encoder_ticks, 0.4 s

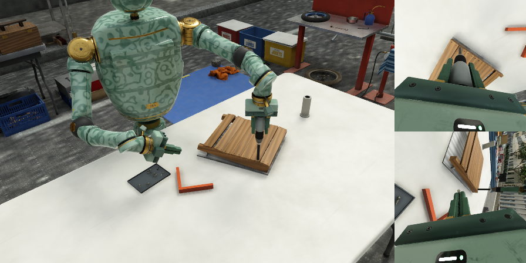R joints 41 18 -33 86 108 -86 54, 506 -10 122, -1 86 -50, 1 50 86, 2. L joints 84 28 -61 56 111 -125 37, 630 277 198, 0 0 -100, -50 -87 0, 36. Torso joints 303. Base. Camera 1468 -292 893, -77 30 -57, 40 92 -6
2513,2251,1668,3023,3275,1071,2668,2,3008,2362,1352,2682,3308,626,2466,36,303,0,0,2048

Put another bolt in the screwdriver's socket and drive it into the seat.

2521,2215,1652,2946,3369,1167,3035,0,3002,2359,1353,2676,3299,635,2457,26,303,0,0,2048
